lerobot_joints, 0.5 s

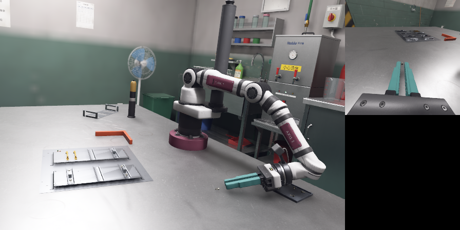R joints -96 86 50 -93 126 -77, 140 383 23, 79 -53 -31, -56 -83 0, 10. Camera 711 862 376, -57 -79 -22, -82 56 10
{"j1.pos": -95.9, "j2.pos": 86.1, "j3.pos": 50.4, "j4.pos": -92.8, "j5.pos": 126.0, "j6.pos": -77.3, "grip.pos": 13}

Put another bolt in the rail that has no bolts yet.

{"j1.pos": -94.1, "j2.pos": 86.6, "j3.pos": 51.7, "j4.pos": -91.6, "j5.pos": 123.7, "j6.pos": -74.8, "grip.pos": 13}
